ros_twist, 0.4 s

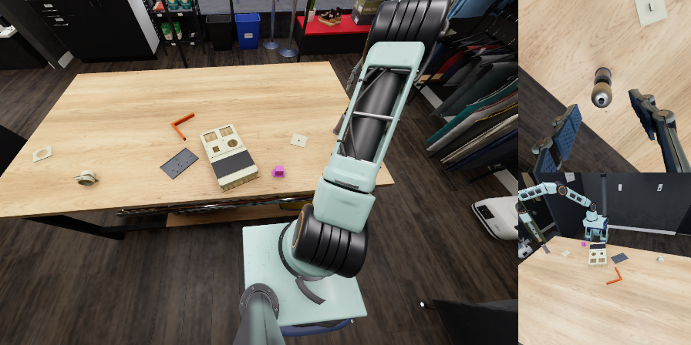R 581 -331 1002, 0 0 -100, 49 87 0, 70. Base. Camera -14 129 1428, 50 -5 -87, -9 -100 0

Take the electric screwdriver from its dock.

twist: {linear: {x: -0.008, y: -0.007, z: -0.102}, angular: {x: 0.00, y: 0.00, z: 0.01}}
gripper: {position: 0.063}
cmd_vel: {linear: {x: 0.000, y: 0.000}, angular: {z: 0.000}}
